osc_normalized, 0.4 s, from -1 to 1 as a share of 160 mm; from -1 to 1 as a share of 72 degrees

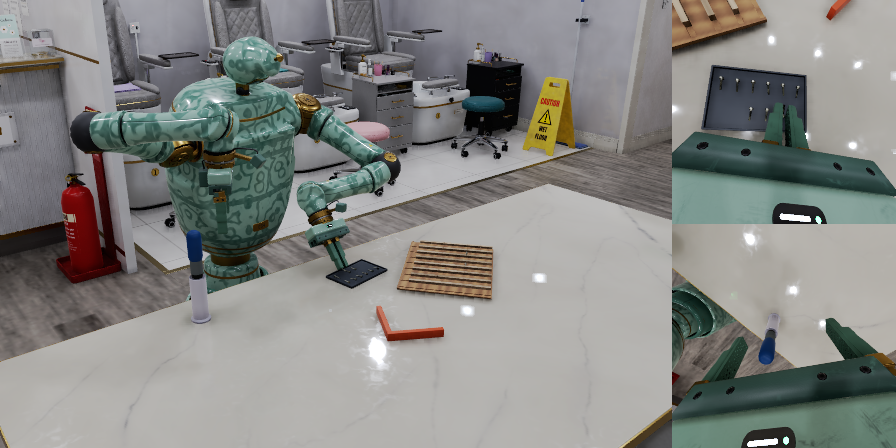R 465 -361 281, 0 0 -100, 76 -65 0, 110. L 466 20 34, 65 -10 -76, -15 -99 0, 6. Base. Camera 1573 -1184 816, -63 68 -38, 73 68 0

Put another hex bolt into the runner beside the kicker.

[0.000, 0.000, 0.000, 0.000, 0.000, 0.000, -1.00, 0.127, 0.262, 0.158, -0.071, 0.011, 0.066, 1.00, 0.000, 0.000, 0.000]
